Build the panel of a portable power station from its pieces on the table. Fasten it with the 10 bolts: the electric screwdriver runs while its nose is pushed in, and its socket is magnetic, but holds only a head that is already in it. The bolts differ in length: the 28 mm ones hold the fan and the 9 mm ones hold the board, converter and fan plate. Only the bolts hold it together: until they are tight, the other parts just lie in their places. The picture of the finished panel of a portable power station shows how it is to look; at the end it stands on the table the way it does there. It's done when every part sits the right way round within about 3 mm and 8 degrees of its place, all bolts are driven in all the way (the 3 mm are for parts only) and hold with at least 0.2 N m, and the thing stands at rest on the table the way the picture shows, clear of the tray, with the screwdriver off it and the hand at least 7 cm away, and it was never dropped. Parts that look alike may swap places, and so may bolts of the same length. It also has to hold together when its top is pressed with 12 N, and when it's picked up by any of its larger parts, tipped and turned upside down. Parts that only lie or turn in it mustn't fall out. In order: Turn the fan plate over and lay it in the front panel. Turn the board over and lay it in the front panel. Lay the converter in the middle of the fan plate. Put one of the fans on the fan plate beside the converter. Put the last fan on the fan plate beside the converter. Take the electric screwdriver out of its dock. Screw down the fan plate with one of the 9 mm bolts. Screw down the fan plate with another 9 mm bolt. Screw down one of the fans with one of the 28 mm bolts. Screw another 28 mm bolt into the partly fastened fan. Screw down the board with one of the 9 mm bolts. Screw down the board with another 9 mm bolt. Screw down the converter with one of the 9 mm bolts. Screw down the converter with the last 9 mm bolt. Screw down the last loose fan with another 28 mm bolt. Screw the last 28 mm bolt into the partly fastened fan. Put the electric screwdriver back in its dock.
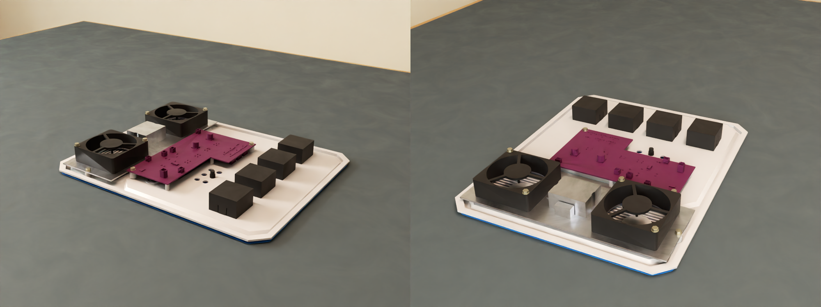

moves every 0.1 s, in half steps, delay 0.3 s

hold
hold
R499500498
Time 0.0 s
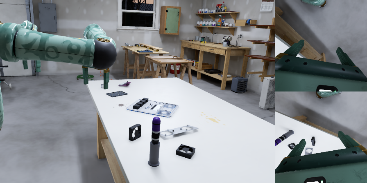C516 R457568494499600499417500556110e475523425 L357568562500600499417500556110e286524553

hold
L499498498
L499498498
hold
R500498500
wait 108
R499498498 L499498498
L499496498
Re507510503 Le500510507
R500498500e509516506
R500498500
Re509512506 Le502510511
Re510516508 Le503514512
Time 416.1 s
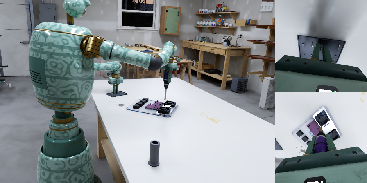C516 R551592626500600501571501430032e523550560 L459637696499600500583501556011e387581687

R500508500
R499508498
R499508498
R499508498
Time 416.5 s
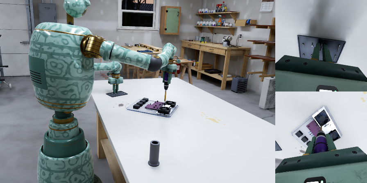C516 R551594626500600501571501430032e523551560 L459637696499600500583501556011e387581687

R498508501
R498508501
R500510500
hold
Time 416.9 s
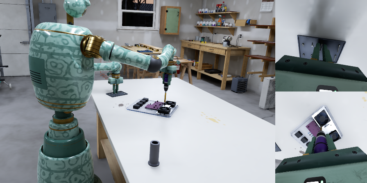C516 R551596625500600501571501430032e523552560 L459637696499600500583501556011e387581687

hold
hold
hold
R498508501
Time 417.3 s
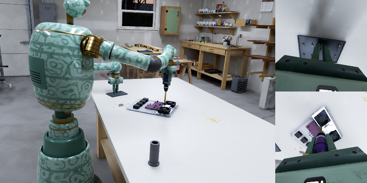C516 R551597625500600501571501430032e523552560 L459637696499600500583500556012e387581687

hold
hold
R499506498
hold
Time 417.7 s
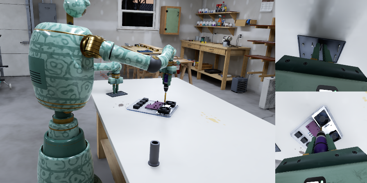C516 R551597626500600501571500430032e523552560 L459637696499600500583500556012e387581687

hold
R500508500
hold
hold
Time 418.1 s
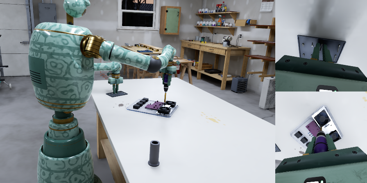C516 R551597625500600501571501430032e523552560 L459637696499600500583500556012e387582687

hold
hold
hold
R497508499
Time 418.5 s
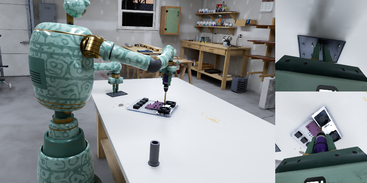C516 R551597625500600501571501430032e523553560 L459637696499600500583500556012e387581687

hold
R500508500
hold
hold
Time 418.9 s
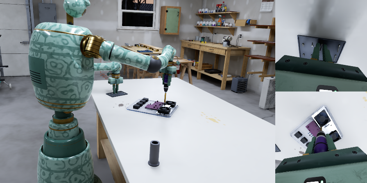C516 R551597625500600501571500430032e523553560 L459637696499600500583500556012e387581687

hold
hold
R499508498
hold
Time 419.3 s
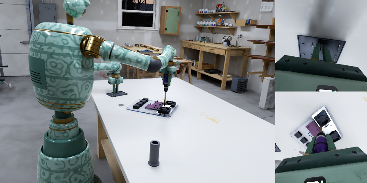C516 R551597626500600501571501430032e523553560 L459637696499600500583500556012e387581687

hold
R498508501
hold
hold
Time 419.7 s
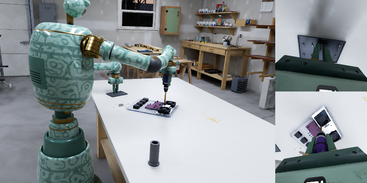C516 R551598625500600501571501430032e523553560 L459637696499600500583500556012e387582687

hold
R499508498
hold
hold
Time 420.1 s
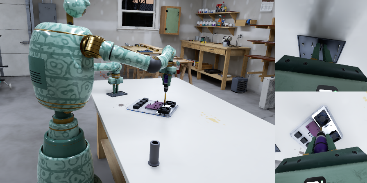C516 R551598626500600501571500430032e523553560 L459637696499600500583500556012e387582687

R500508500
hold
hold
hold
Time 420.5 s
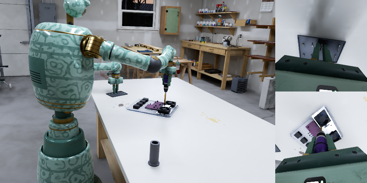C516 R551598625500600501571501430032e523553560 L459637696499600500583500556012e387582687

R497508499
hold
hold
R500508500
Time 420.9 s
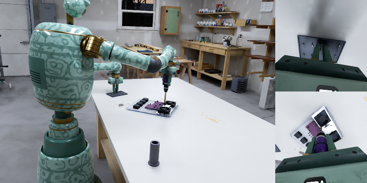C516 R551598626500600501571501430032e523553560 L459637696499600500583500556012e387582687

hold
hold
hold
hold
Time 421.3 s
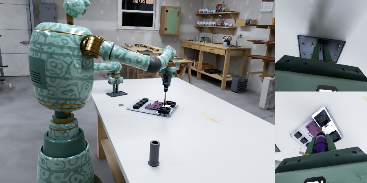C516 R551598626500600501571501430032e523553560 L459637696499600500583500556012e387582687

hold
R499508498
hold
hold
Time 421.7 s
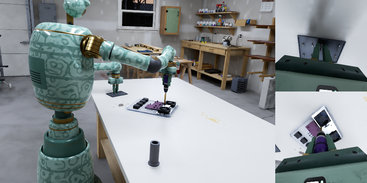C516 R551598626500600501571501430032e523553560 L459637696499600500583500556012e387582687

R498508501
hold
hold
hold
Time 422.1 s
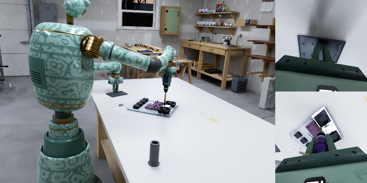C516 R551598625500600501571501430032e523553560 L459637696499600500583500556012e387582687

R499508498
hold
hold
R500508500498502501500
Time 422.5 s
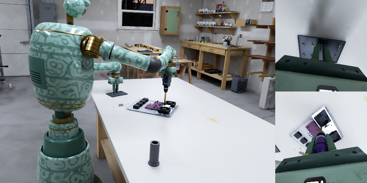C516 R551599626500600501571500430032e523553560 L459637696499600500583500556012e387582687

hold
hold
hold
hold
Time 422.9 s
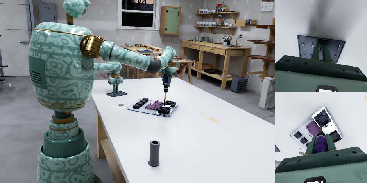C516 R551599626500600501571500430032e523553560 L459637696499600500583500556012e387582687

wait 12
L500500500500500500488
R499506498
R499502498
R499496498
R499486498
R491474501502500503500
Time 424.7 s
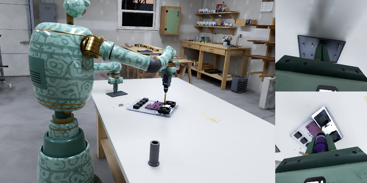C516 R551599626500600501571500430032e523553560 L459637696499600500583500556002e387582687

R476460507506500505500
R455458519513500508500 L500496500
R435462530519500514500 L499490498
R419466538522500519500 L501474497499498498500
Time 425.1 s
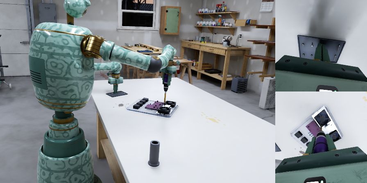C516 R551596626499600501571502430032e523552560 L459637696499600500583501556002e387582687

R411468544525500522500 L502456496496494498500
R407466544524500525500 L504438492492486498500
R406462543522500526500 L511422485487476499500
R411466539520498525500 L515410480483466497500
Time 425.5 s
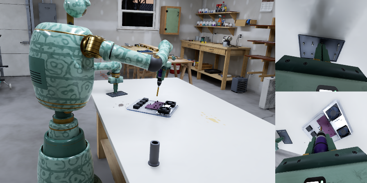C516 R538588632490599514570517431032e523550557 L459635696500600500583500556002e387581687

R419470534517498522500 L519404478479460497500
R436478524512500518500 L521402478474456498500
R461486514508500512500 L523402477474452501500
R482492505 L524404474472448502500
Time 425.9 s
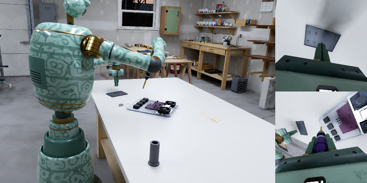C516 R519581641474592529566540436032e523552557 L461619693503600492572504569002e388575692

L522406473469446504500
R499496498501500502500 L521414471467444508500
L520426469466442511500
L523436470466442514500
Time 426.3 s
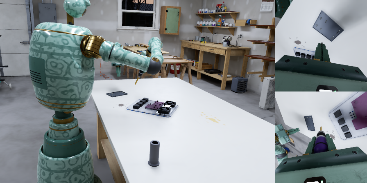C516 R510579645466587535562549439032e522554558 L466601689508597478548516586002e391564697

L524448471467442515500e508478502
L524462471466442518500
L524474474468444520500
L524486474467444523500
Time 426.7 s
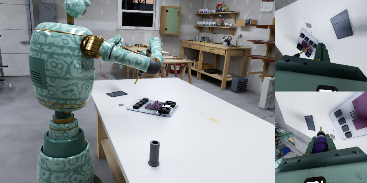C516 R510578645465587535561550439032e522554558 L471582682515589458502542591002e393554700

L525494473467444523500
L524504474465444524500
L521514478466446525500
L520526479466446525500
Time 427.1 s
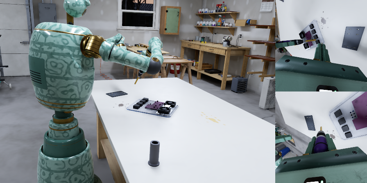C516 R510578644465587535562550439032e522554558 L476576677522582447463557573002e394552700

L521534478468446527500
L523544477466448528500e492542488
L523552477466448528500
L523564480466448528500
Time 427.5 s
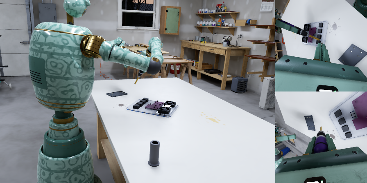C516 R510578645465587535562550439032e522554558 L482579671532571438425560529002e393555699

L520572484466448528500
R497498499 L520580484466448528500
R497502502 L520588484468450527500
R495508503 L519586485470454523500
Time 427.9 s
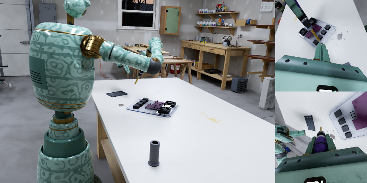C516 R510578645465587535562550439032e522554558 L487590667543563435411542483002e392564697

R492514506 L516580484471458522500
R490520510 L511562485478468517500
R490524510 L508542490488480511500
R491520508 L503520498495490506500
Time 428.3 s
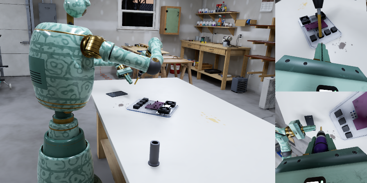C516 R509579645465587535562550439032e522555558 L491606664552558437417518447002e390574691

R493512505 L499506498
R497506502 L499500498
L499500498502500499500
hold
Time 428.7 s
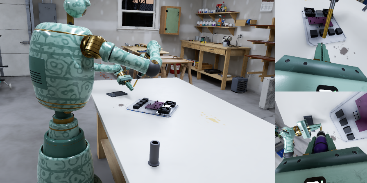C516 R507584647465587535562550439032e521558559 L494619661559555441429500430002e390579688

hold
hold
hold
L500498500
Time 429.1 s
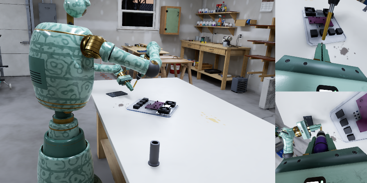C516 R507586648465587535562550439032e521559560 L494619661559555441429500429002e390579687

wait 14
R497498499
R497502502
R497506502
R495508503 L497498499
R495508503
R495508503
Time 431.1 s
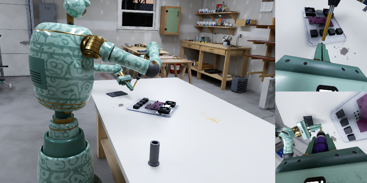C516 R507586648465587535562550439032e521559560 L494619661559555441429500429002e390579687

R496508501 L500498500
R494508502
R494510502
R495510503
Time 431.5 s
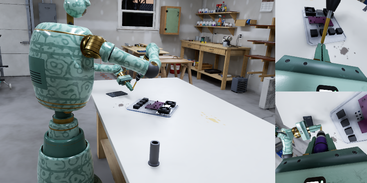C516 R506588649465587535561550439032e520560561 L493619661559556441429500429002e390579688

R495508503
R496506501
hold
hold
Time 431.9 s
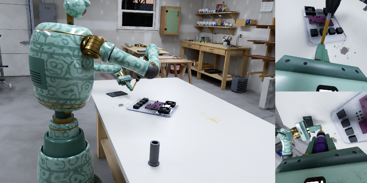C516 R506590649465587536561550439032e520561561 L493619662559556441429500429000e390579688

R497500499
R499498498
R499496498
R499496498
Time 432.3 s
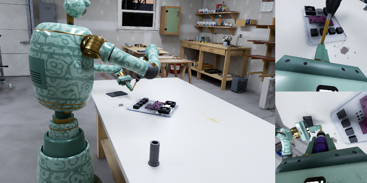C516 R506590649465587535562550439032e520561561 L493619662558556441429500429000e390579688

hold
hold
hold
hold
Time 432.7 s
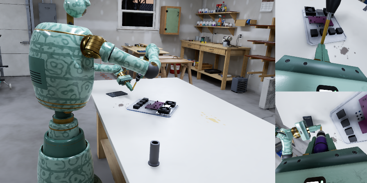C516 R506589649465587535562550439032e520561561 L494619661559556441429500429000e390579688

Re503492498
hold
hold
hold
hold
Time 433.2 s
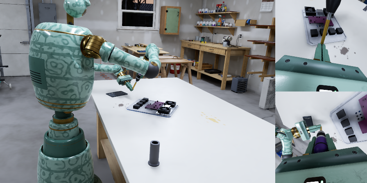C516 R506589649465587535562550439032e520560560 L494619661559556441429500429002e390579688

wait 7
L501496497499500498514
L501496497499500498511
hold
hold
hold
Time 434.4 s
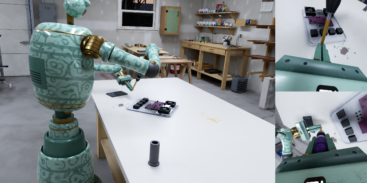C516 R506589649465587535562550439032e521559560 L494619661559555441429500429015e390579688

hold
hold
hold
hold
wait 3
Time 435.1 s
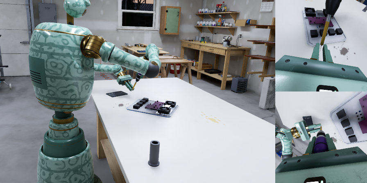C516 R506589649465587535562550439032e520560560 L494619661559555441429500429013e390579687

hold
hold
hold
hold
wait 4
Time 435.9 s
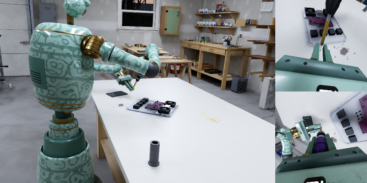C516 R506589649465587535562550439032e520560560 L494619661559555441429500429013e390579687

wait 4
L498498501
R502496499 L495494503
R502492499 L491490508
R502488496 L485486513502502499500
R503484493 L478484517508508497496
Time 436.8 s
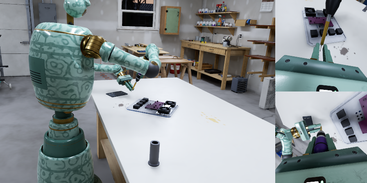C516 R506589649465587535562550439032e520560560 L494618661559555441429500429013e390579688

R507482493 L474486515519520492500
R515482490499500498500 L470490516529532485500
R526484489498498497500 L464496515540548477500
R540484487495498496500 L462502516550558473500
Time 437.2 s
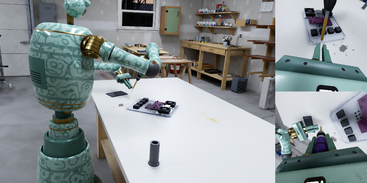C516 R507587648465587535562550439032e521559560 L490616665557557441426505433007e387578690

R557484488493498493500 L461506517551566472500
R568488485489498491500 L461508517550570473500
R574492484488498489500 L461508517550572473500
R576496484489498488500 L460510515548574474500
